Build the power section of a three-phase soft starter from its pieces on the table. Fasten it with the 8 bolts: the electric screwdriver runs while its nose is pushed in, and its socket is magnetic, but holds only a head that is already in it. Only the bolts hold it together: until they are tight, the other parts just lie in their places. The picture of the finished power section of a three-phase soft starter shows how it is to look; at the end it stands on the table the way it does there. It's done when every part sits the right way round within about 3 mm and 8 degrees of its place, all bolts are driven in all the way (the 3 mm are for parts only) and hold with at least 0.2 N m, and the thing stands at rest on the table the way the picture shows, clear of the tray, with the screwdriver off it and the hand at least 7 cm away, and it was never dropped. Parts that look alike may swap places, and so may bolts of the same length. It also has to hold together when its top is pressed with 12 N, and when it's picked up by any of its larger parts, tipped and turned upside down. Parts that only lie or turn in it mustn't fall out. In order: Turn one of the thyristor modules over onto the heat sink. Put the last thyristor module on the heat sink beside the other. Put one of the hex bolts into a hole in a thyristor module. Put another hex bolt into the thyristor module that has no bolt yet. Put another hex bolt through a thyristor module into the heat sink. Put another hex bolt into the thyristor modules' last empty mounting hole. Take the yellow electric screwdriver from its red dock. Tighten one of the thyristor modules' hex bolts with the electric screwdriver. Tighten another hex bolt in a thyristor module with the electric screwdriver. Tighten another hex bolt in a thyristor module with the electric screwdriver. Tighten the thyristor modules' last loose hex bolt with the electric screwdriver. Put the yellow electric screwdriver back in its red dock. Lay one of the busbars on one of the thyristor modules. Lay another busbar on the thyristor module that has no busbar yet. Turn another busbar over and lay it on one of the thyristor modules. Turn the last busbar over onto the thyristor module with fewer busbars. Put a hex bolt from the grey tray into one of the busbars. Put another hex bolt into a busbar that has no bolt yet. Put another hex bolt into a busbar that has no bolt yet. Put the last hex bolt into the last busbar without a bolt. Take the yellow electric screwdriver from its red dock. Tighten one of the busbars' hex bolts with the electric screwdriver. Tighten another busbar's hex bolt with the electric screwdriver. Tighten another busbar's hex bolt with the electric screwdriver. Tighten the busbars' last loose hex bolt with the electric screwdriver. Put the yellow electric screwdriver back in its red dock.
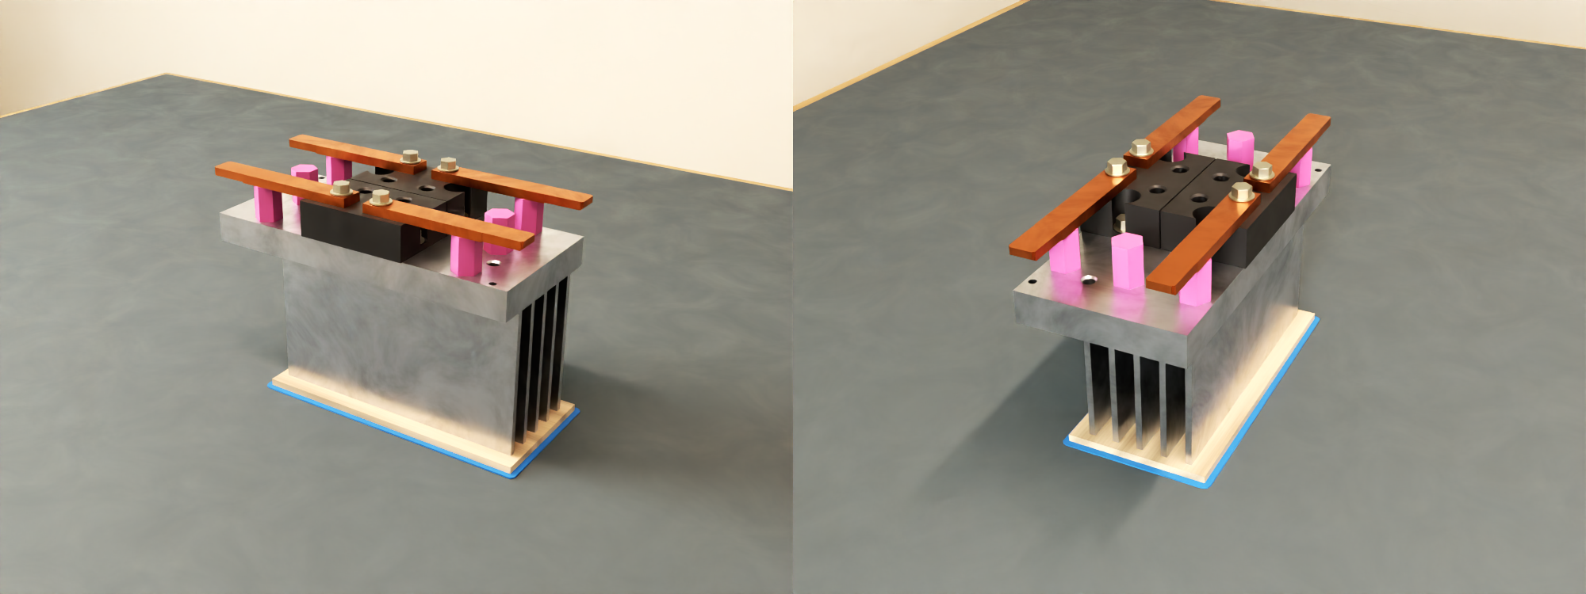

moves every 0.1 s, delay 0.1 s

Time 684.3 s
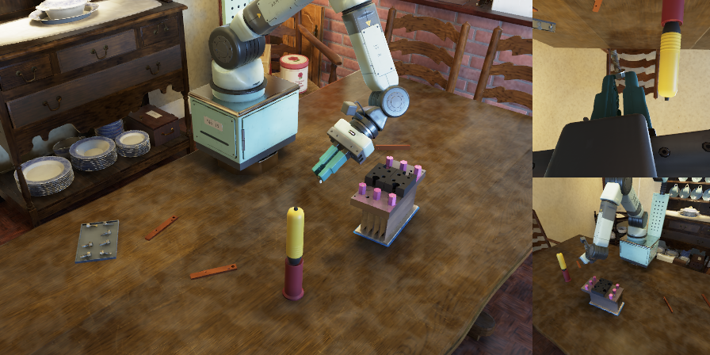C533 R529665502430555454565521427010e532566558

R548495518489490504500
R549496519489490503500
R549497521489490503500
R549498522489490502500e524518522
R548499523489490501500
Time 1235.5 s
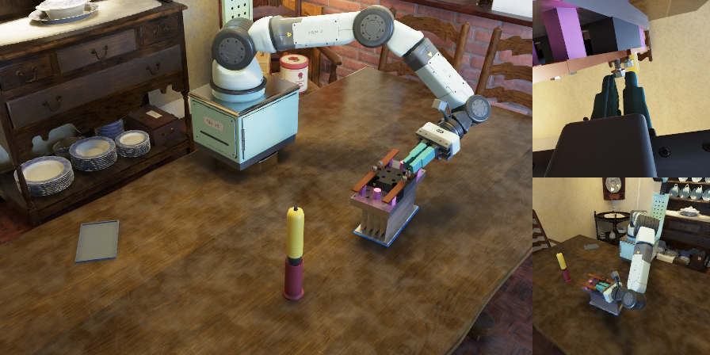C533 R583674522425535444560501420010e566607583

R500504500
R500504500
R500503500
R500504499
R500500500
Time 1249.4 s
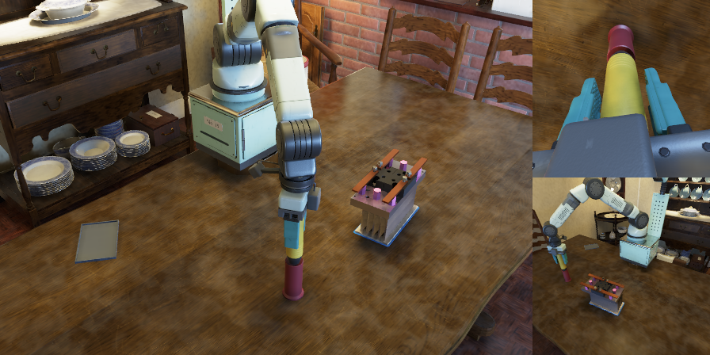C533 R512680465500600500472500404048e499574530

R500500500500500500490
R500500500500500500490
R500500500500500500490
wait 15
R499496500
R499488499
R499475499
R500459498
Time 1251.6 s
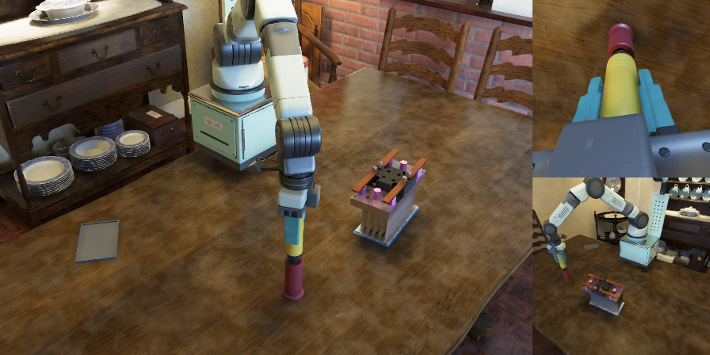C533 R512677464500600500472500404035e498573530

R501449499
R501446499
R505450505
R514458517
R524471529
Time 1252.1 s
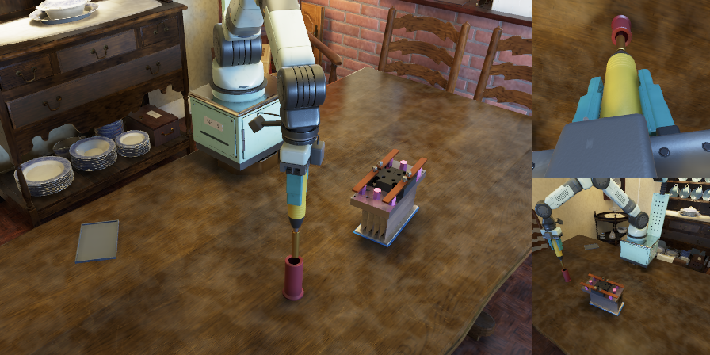C533 R514652466500600500471500404035e497563538

R531480536
R533486539
R535487542
R535487541
R534487540
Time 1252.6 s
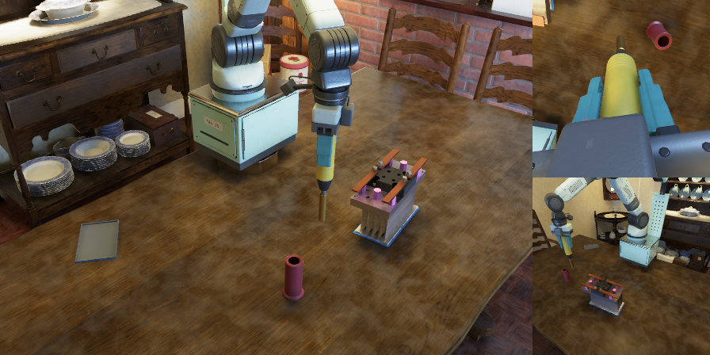C533 R530643485500600500472500404035e501552553

R536486542
R534486542
R534486542
R533487541
R531488540
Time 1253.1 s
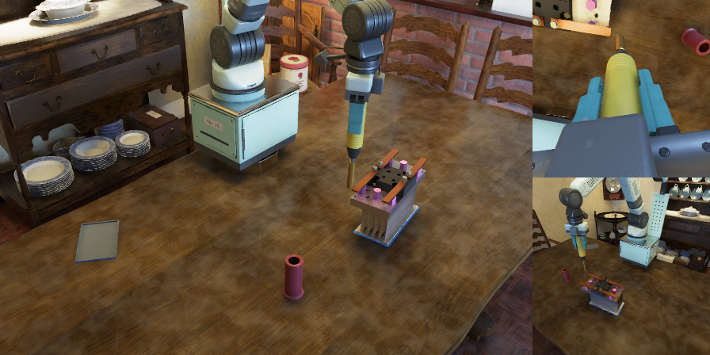C533 R548637507500600500472500404035e504545566

R531487541
R531488540
R529495536
R521505526
R512514514
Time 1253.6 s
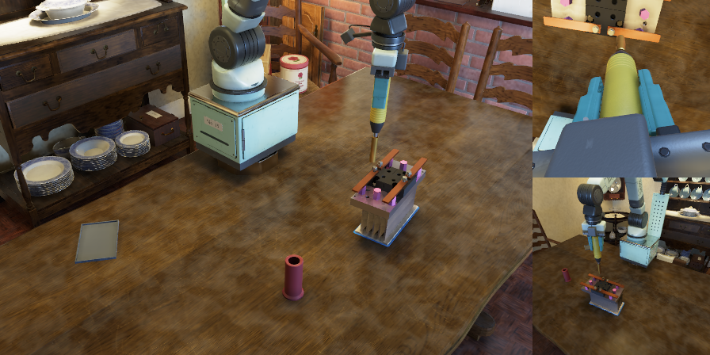C533 R563633527500600500471500404035e507542576

R503516503
R500510499
hold
R500499500
hold
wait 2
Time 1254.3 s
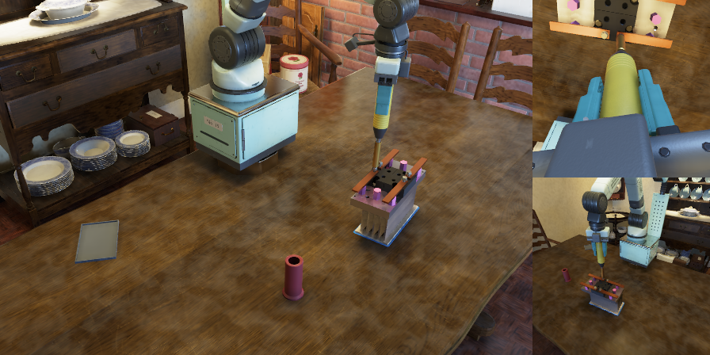C533 R565638529500600500472500404035e509543576

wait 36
R499498500
R499499500
R499500500
R500501500
R500501500
R500501500
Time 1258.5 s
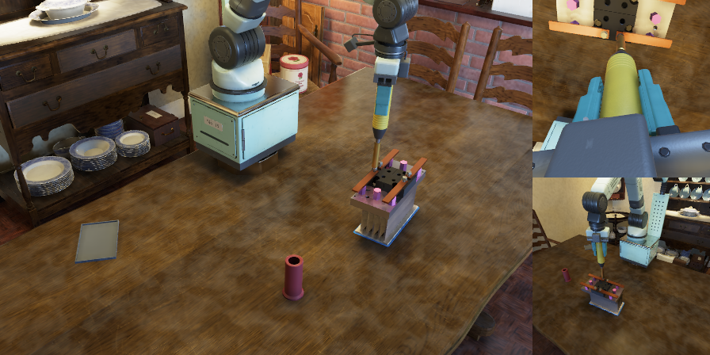C533 R565639529500600500471500404035e509543576

R500501500
hold
R500501500
R500502500
R500503500
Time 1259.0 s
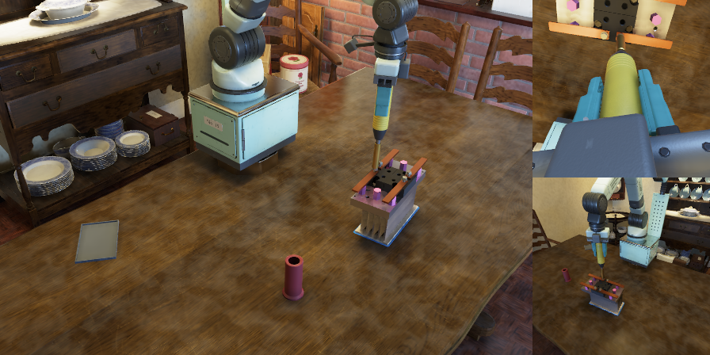C533 R565639529500600500472500404035e509543575

R499504501
R499504501
R500504501
R500505500
R499505501
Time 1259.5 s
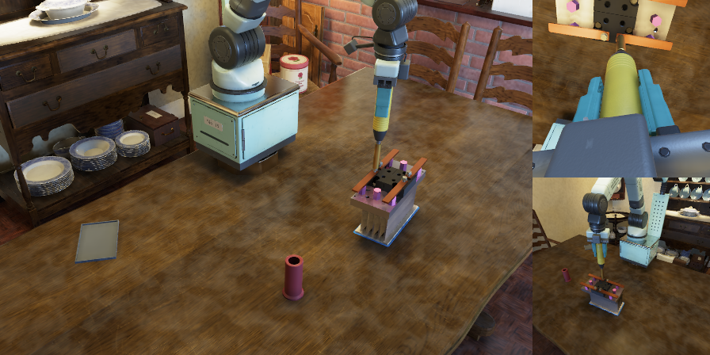C533 R565640529500600500471500404035e509543575

hold
R500502500
hold
hold
hold
R500503501
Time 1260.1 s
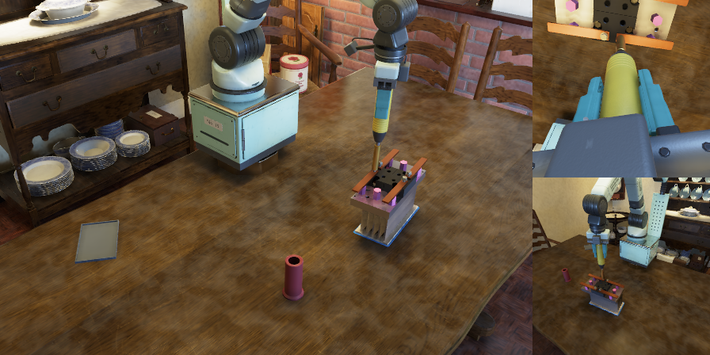C533 R565641529500600500472500404035e510544575

hold
hold
R500503500
hold
hold
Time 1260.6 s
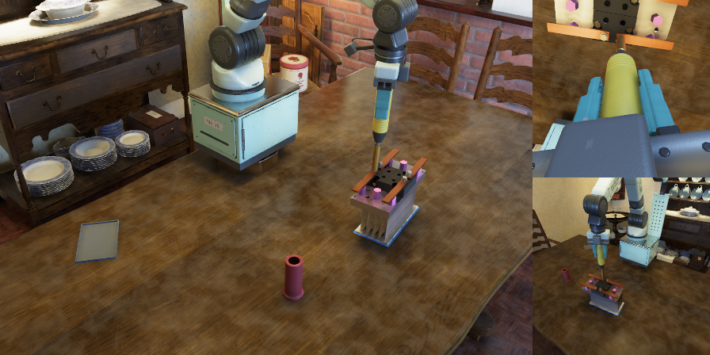C533 R565641529500600500472500404035e510544575

R499503500
hold
R500503501
R500504501
hold
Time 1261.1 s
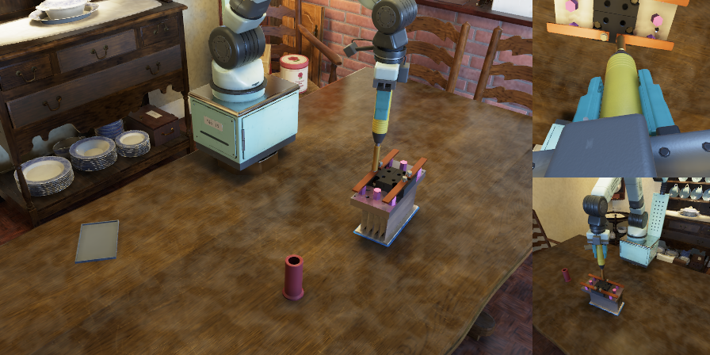C533 R565642529500600500472500404035e510544575

R499503500
R499503500
hold
R500503500
hold
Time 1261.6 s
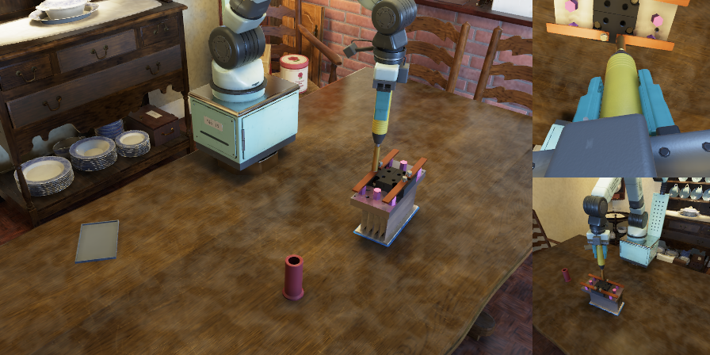C533 R565642529500600500472500404035e510544575

R500503500
hold
R499504500
hold
R500503500
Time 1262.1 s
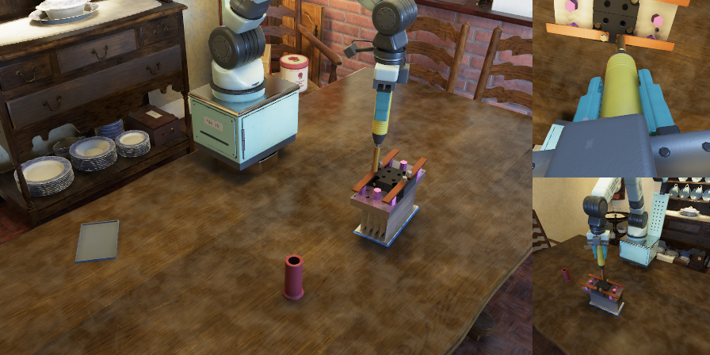C533 R565642529500600500472500404035e510544575

hold
hold
hold
hold
hold
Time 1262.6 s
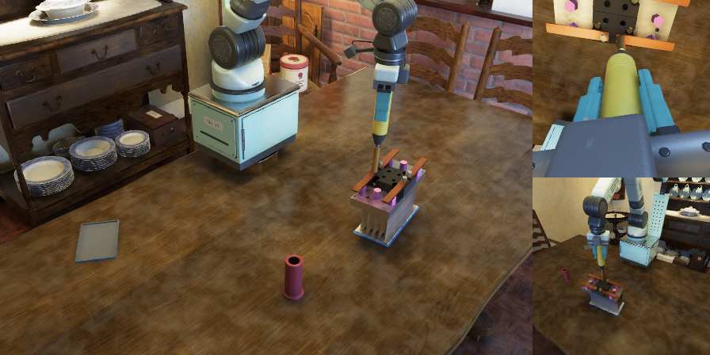C533 R565643529500600500472500404035e510544575

hold
hold
hold
hold
hold
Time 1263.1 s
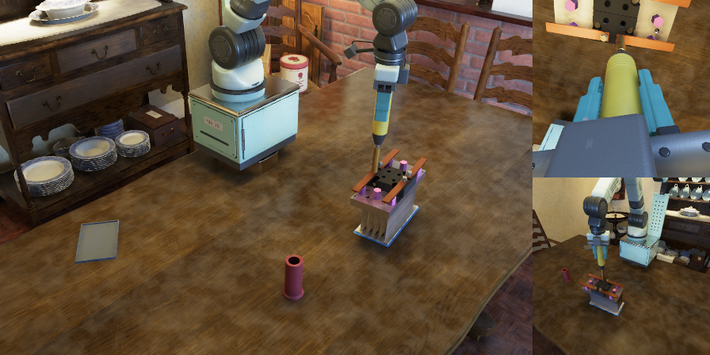C533 R565643529500600500472500404035e510544574

hold
hold
hold
hold
hold
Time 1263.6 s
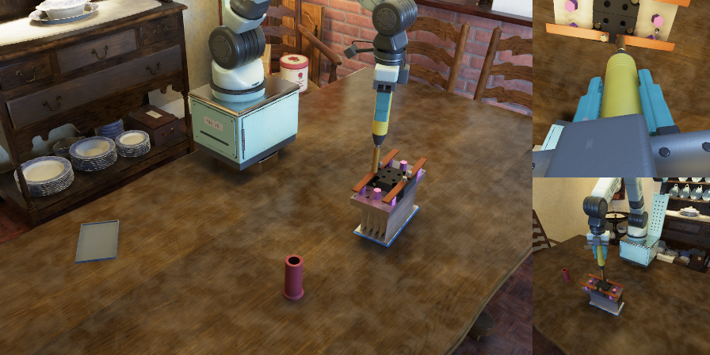C533 R565643529500600500472500404035e510544574

hold
hold
hold
hold
hold
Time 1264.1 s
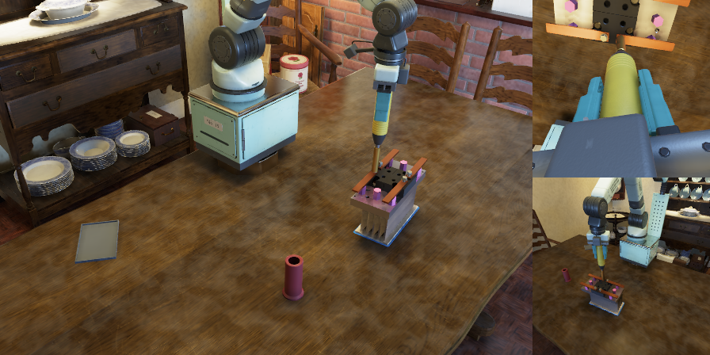C533 R565643529500600500472500404035e510544574

hold
hold
hold
hold
hold
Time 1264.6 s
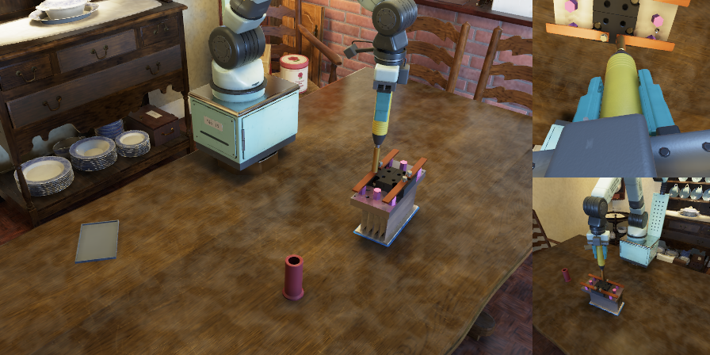C533 R565643529500600500472500404035e510544574

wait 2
R500501500
R500496501
R499490501
R499483501
R501478502
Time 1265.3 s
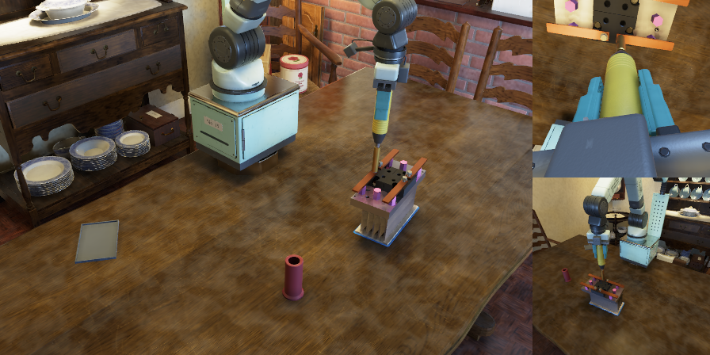C533 R565641529500600500472500404035e510543575

R507484509
R512493516
R512501515
R508505509
R503505503
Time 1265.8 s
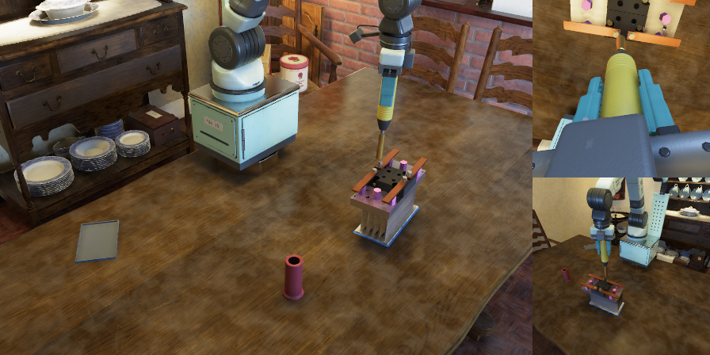C533 R569636534500600500472500404035e509542578

R501501501
hold
hold
hold
R500499500
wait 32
R501500500
R501501500
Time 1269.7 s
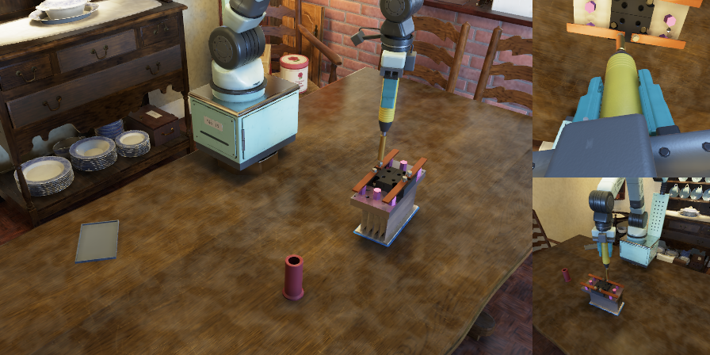C533 R569637535500600500472500404035e510543578

R501502500
R500502500
R500502500
R500502501
R500502501
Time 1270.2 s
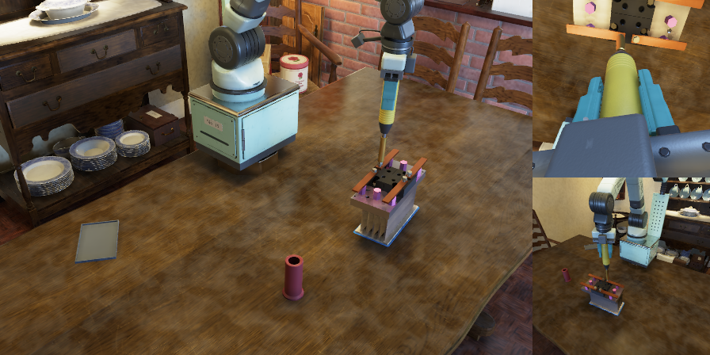C533 R570639535500600500472500404035e511543577

R501502500
R500502500
R500501500
R500501500
R500501500
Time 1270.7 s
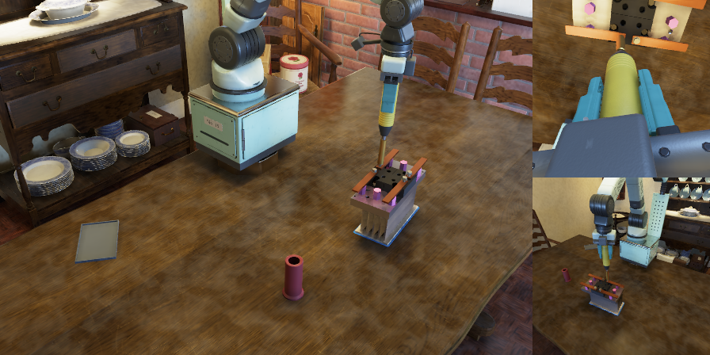C533 R570640535500600500472500404035e511543577

R500501500
R500502500
R500503500
R500504500
R500504501
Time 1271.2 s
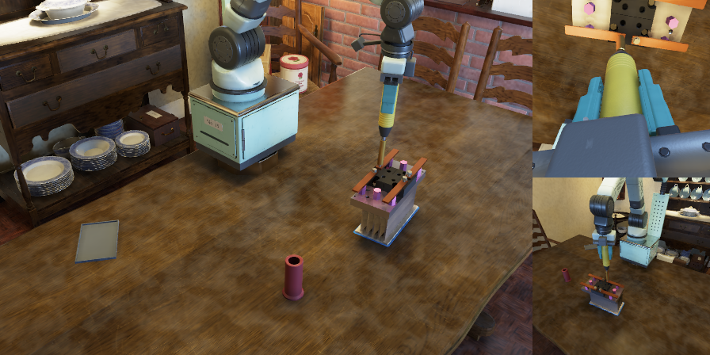C533 R570641535499600500472500404035e512543577

R500504501
hold
R500504500
hold
hold
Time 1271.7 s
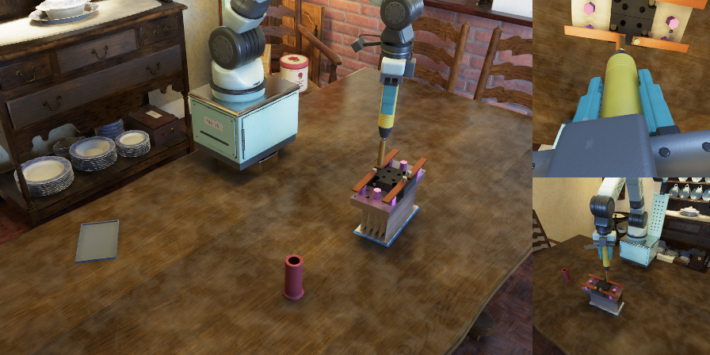C533 R570641535499600500472500404035e512544577

R500504500
hold
hold
R500504500
hold
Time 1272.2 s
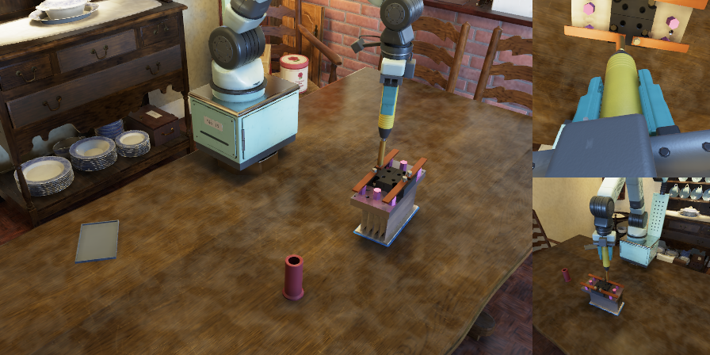C533 R570642535499600500472500404035e512544577

R500504500
hold
R500504500
hold
R500504500
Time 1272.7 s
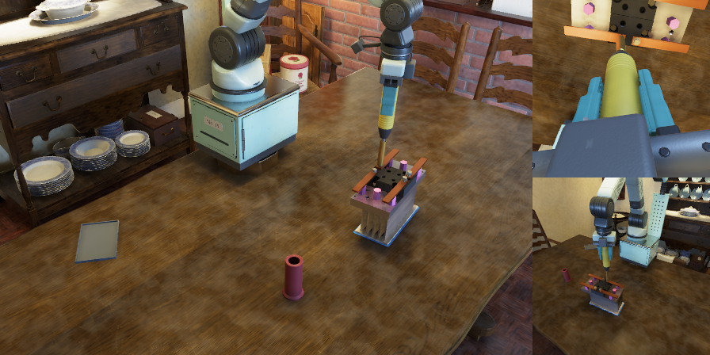C533 R570642535499600500472500404035e512544577

R500504500
R500504500
R500504500
R500505500
hold
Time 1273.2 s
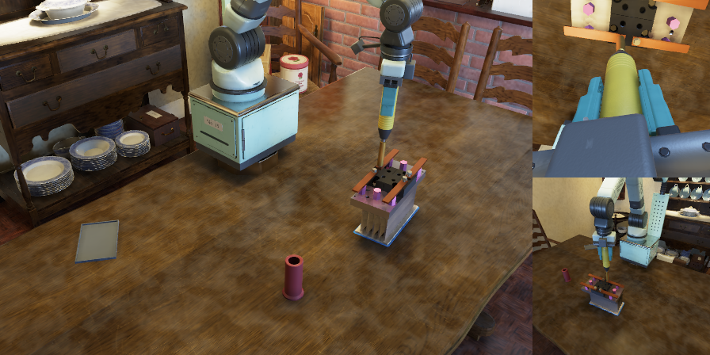C533 R570642535499600500472500404035e512544576

hold
R500504500
R500505500
hold
hold
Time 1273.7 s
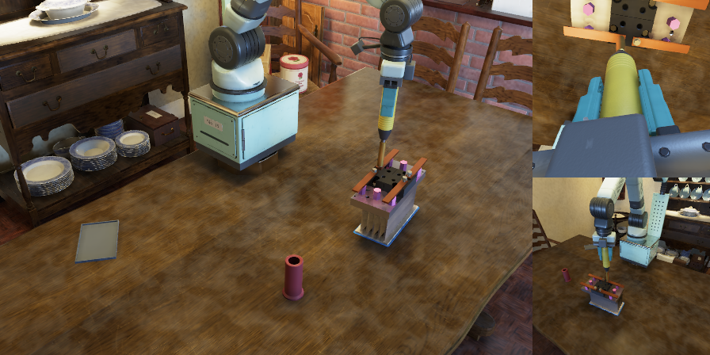C533 R570643535499600500472500404035e512544576

hold
hold
hold
hold
hold
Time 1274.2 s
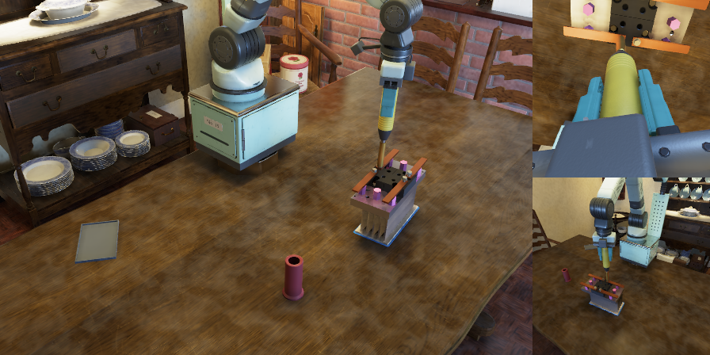C533 R570643535499600500472500404035e512544576

R500504500
hold
hold
hold
hold
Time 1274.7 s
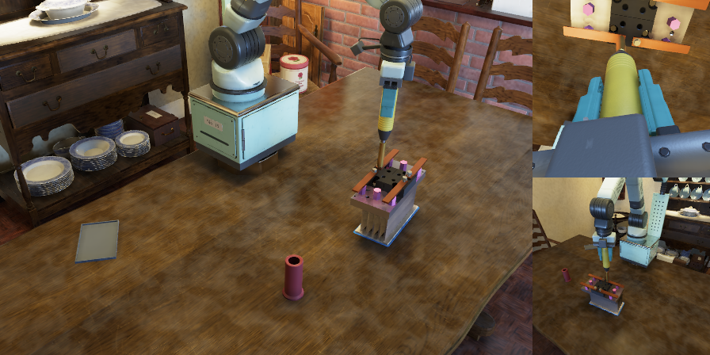C533 R570643535499600500472500404035e512544576

hold
hold
hold
R500503500
R500496500
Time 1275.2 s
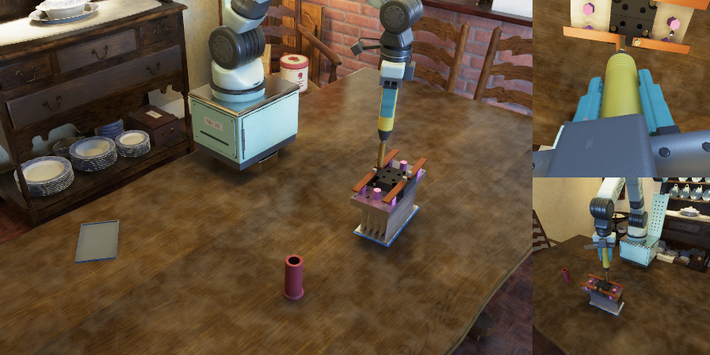C533 R570643535499600500472500404035e512544576

R500488500
R502482499
R505478496
R515484489
R524493483
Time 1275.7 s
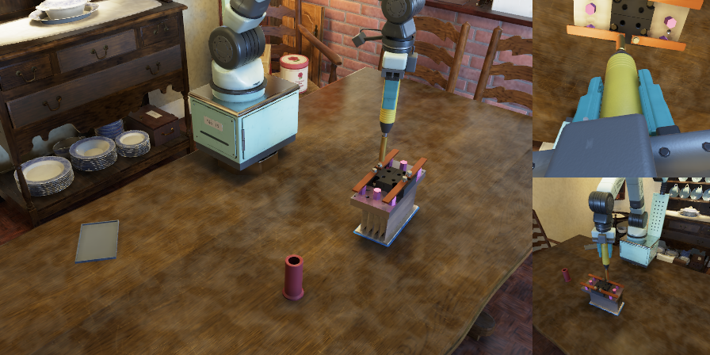C533 R570637534500600500472500404035e511543577

R529498480
R528499480
R522503484
R515507489
R507506494
